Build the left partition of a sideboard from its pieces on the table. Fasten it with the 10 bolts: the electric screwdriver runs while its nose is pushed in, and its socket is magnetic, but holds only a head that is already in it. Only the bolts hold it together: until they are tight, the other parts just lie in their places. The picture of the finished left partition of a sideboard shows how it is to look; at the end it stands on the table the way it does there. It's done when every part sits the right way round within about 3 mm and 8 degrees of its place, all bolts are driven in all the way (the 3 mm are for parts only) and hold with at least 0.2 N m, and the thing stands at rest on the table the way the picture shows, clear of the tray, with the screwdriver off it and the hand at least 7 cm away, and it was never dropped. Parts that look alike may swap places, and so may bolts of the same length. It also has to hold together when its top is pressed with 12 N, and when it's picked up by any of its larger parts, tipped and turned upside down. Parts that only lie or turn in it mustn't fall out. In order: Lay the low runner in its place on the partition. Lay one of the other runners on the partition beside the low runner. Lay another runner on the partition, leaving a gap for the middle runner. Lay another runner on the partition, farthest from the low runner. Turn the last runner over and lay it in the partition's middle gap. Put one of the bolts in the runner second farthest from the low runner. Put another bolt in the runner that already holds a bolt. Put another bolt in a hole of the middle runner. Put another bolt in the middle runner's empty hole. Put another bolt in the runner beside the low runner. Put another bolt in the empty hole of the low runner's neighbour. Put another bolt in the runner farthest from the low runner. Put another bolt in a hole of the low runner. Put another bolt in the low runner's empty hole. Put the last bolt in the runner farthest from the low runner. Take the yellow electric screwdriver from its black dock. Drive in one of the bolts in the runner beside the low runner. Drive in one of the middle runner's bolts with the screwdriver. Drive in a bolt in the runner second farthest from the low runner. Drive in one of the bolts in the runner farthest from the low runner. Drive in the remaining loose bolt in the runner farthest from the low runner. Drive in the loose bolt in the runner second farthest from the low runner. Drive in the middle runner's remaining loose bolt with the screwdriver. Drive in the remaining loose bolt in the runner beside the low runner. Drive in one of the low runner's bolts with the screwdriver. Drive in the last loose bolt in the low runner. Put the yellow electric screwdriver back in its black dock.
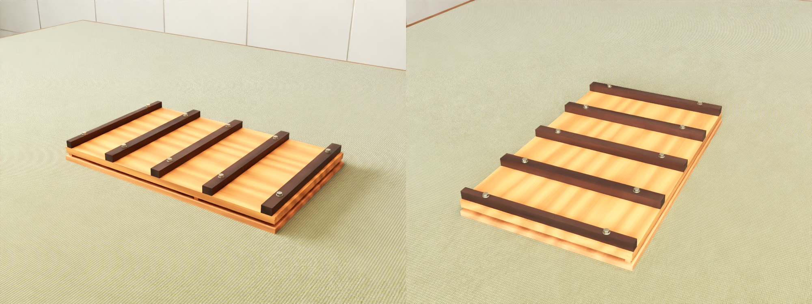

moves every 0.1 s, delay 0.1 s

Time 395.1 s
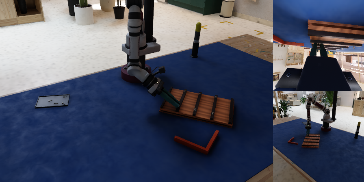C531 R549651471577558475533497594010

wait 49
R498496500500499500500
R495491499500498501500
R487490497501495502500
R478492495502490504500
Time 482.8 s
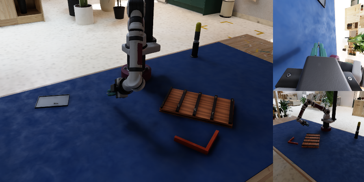C531 R472646490449559563488423562006

R525499505517469492500
R525499504518469493500
R525499503518470494500
R524499502518470495500
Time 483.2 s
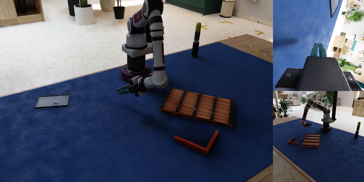C531 R483646492428552547456414527006

R524498502518470496500
R524498501517471496500
R524498500517471497500
R524498499517471498500
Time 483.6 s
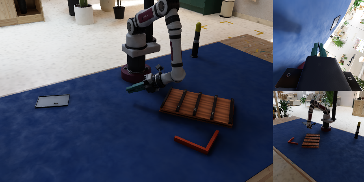C531 R493645492415547523449416481006

R524499499517472499500
R523499499517473501500
R523499500516474502500
R523499501515476502500
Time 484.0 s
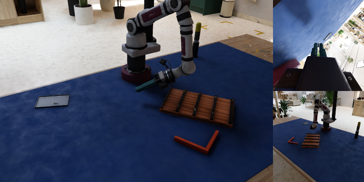C531 R504644492411545496465427441006

R522499502514477502500
R522499503513478503500
R521499503512479503500
R520500503512480504500
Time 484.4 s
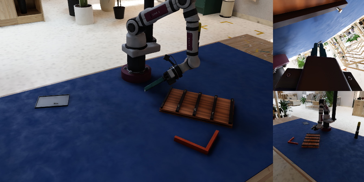C531 R514644493414544474494441419006

R519500504511481504500
R518499505509482504500
R516499506509483504500
R516500506509484505500
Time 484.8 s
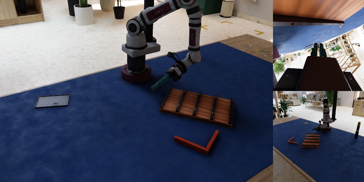C531 R523644495422545456523455413006

R515500506508485505500
R514500506507486505500
R514500507506486505500
R514500508506486505500
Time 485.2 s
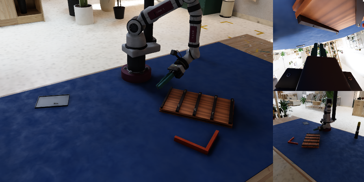C531 R529644498430545444546468417006

R513500508506486505500
R513500508506486505500
R513500508505487505500
R512500508505487505500
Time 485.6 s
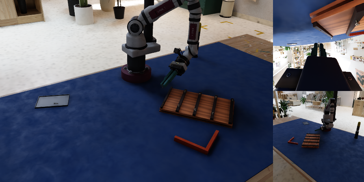C531 R535644502440545434565480427006

R513500509505487506500
R514501510504487506500
R513502509504487505500
R511505508504489505500
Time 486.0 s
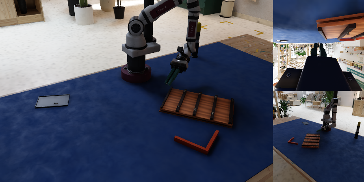C531 R541644506450545426580490440006

R508508506503492505500
R505508503502495504500
R502507501
R501505500
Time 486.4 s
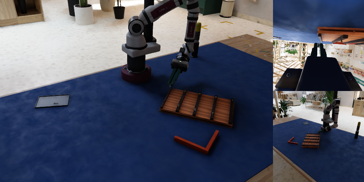C531 R545647508457545422587499451006

R500502500
hold
hold
hold
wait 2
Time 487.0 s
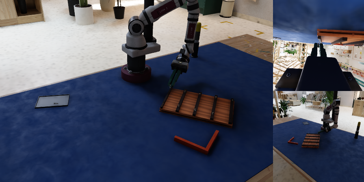C531 R545648508457545422587499451006

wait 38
R502501500
R503502499500500501500
R502502499
R500502499
R500502499
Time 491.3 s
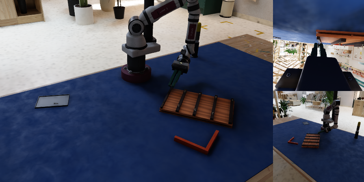C531 R546649508456545422587500451006

R500502499
R499502500
R499502500
R500502500
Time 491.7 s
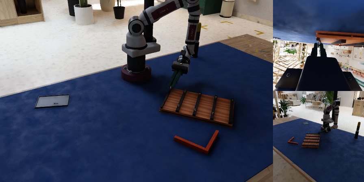C531 R546649508457545422587500451006

R500502500
R500502500
hold
hold
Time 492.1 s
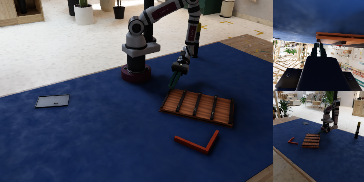C531 R545650508457545422587500451006

hold
hold
hold
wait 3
R500500500501500500514
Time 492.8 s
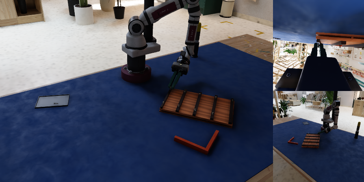C531 R546650508457545422587500451006

R500500500501500500504
R500500500500500500500
hold
hold
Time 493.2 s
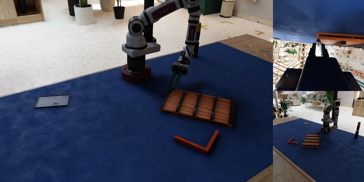C531 R546650508457545422587500451010

hold
hold
hold
hold
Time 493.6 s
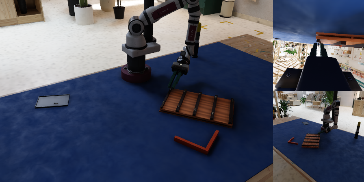C531 R546650508457545422587500451010

hold
hold
hold
hold
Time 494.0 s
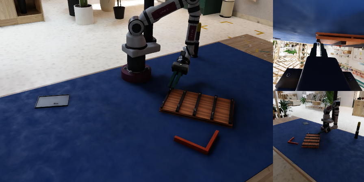C531 R546650508457545422587500451010

hold
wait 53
R500499500
R498495499499501499500
R495491496498505497500
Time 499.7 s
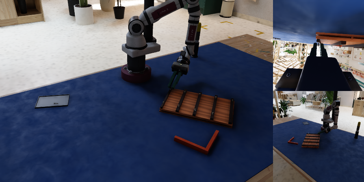C531 R546650508457545422587500451010

R488491490495514493500
R481493484492522489500
R477496482489527487500
R476498482487529486500
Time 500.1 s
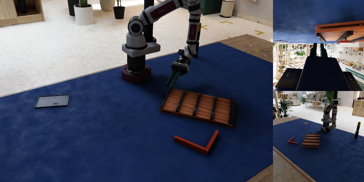C531 R541647503447545428576488436010

R476499483486530486500
R475500485485531487500
R475500487483531489500
R474500488482531490500
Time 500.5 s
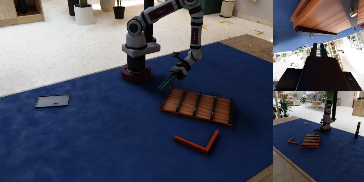C531 R530646496428546448535461415010

R474500490482531491500
R475500493482531493500
R475501494481530494500
R475500495480531495500
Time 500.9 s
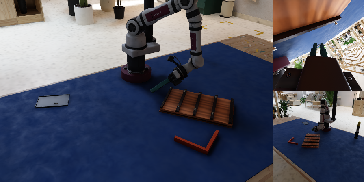C531 R519646491415546474489437423010

R475500496480531497500
R475500497481531498500
R475500498481531499500
R476500499481531500500
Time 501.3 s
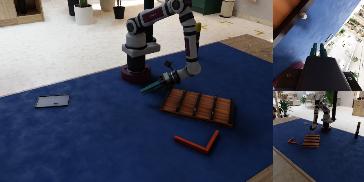C531 R507646489412548502456421458010

R477500500481531502500
R477500500482531503500
R477500500482531504500
R478500500483531505500
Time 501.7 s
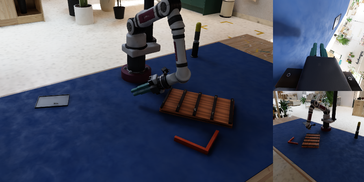C531 R497646489419551530448415506010

R478500500484531506500
R478500499484531507500
R479500499484531508500
R479500498485530508500
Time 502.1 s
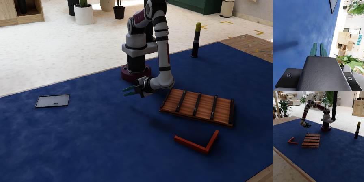C531 R487646489435555552470418548010

R479500497486530509500
R478500497487531510500
R479500497488531510500
R479500496488530510500
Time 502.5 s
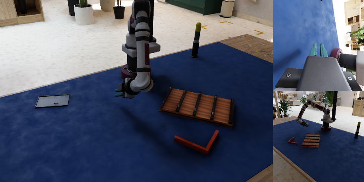C531 R478646488456560567509429570010

R480500496489529510500
R480500496490529510500
R480500496492528511500
R480500497493528511500
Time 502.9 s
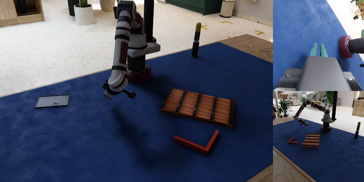C531 R469646487479567571551445566010

R481500497493527510500
R482500497494526509500
R481500498495525509500
R482500498496524509500
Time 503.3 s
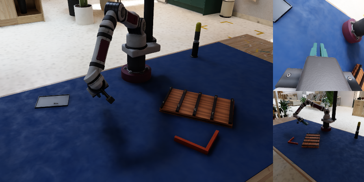C531 R461646485499572569582461542010

R483500498497523508500
R483500498498522507500
R483500499498521507500
R484500500498521507500
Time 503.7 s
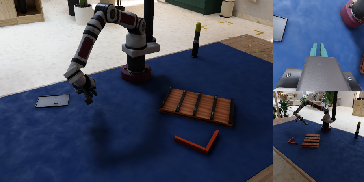C531 R453646484514576564596473511010

R484500499498520507500
R484500499499519506500
R484500499499519506500
R484501499499519506500
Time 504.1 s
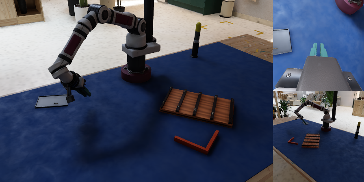C531 R446646484526579556597482481010

R485501499500518505500
R485500500500518504500
R484500500500518504500
R484500500500518505500
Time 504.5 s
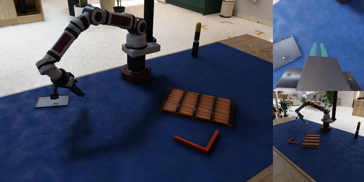C531 R439646483535581547588489454010

R484500500500518505500
R484500500500517504500
R484500500500517503500
R483500500500517504500
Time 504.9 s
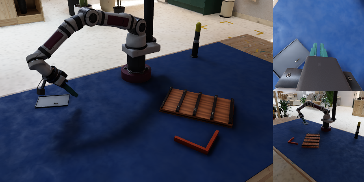C531 R432646483541584537573494432010

R482500500500518504500
R482500500500518503500
R481501500500518503500
R480501500500518504500
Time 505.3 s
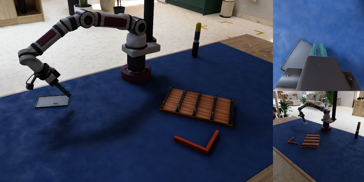C531 R425646483545586525553497415010

R479500500500518503500
R478500500500518503500
R477502500500518503500
R478505500499517503500
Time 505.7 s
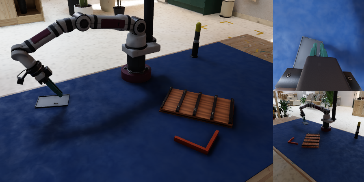C531 R416646483547587513527499404010

R484510501500514502500
R490512501501511501500
R495510499500507500500
R498506499500504500500
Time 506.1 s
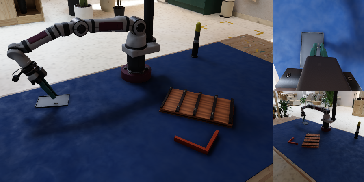C531 R409649483546589503506500400010

R499503500
hold
hold
hold
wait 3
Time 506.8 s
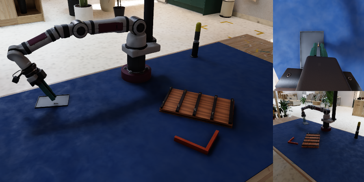C531 R408651483547589501502500400010

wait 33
R500502500
R500505500
R500508500499500499500
R500511500
R500511500
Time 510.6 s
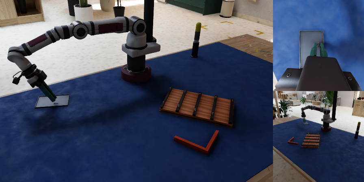C531 R408653483547588501502500400010

R499508499
R499506500
hold
R500502500
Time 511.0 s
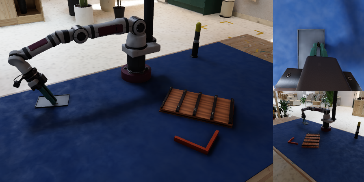C531 R408657483547588501502499400010

R500501500500500500490
hold
hold
hold
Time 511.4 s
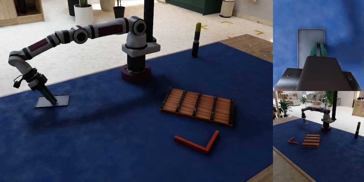C531 R408657483547588501502499400009

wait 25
R500500500
R500495500499500500500
R500488499499499500500
R506479497497496499500
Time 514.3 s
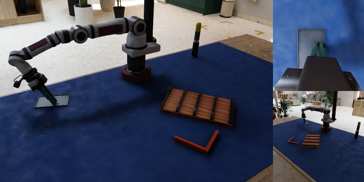C531 R408656483547588500502499400006

R515472493495492498500
R528477487494487495500
R541489481493482492500
R548498478492480491500
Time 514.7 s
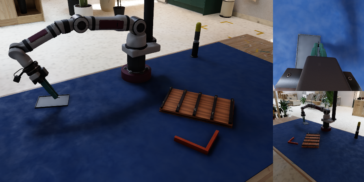C531 R414647480550587500514492401006

R549500477491480491500
R549500479490480491500
R550500481490480491500
R550500482489480491500
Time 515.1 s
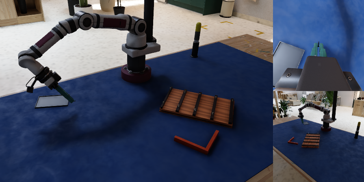C531 R435646471559580506541476412006

R551499484488480491500
R551499486487480491500
R551499487487480491500
R551499488486480491500
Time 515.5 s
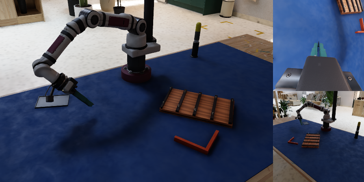C531 R457646464566574512561457433006

R550499489486480491500
R550498489485481491500
R550498489485481491500
R550499489484481491500
